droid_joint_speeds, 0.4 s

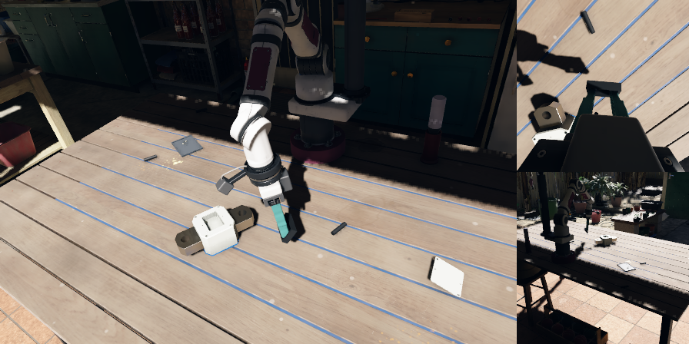R joints -13 41 89 -9 62 -141, 422 127 98, -8 10 -99, 74 67 0, 26. Camera 872 454 650, -63 -51 -59, -54 83 -14

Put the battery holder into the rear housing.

[0.01, -0.33, 0.56, -0.63, -0.68, 0.55, 0.60]
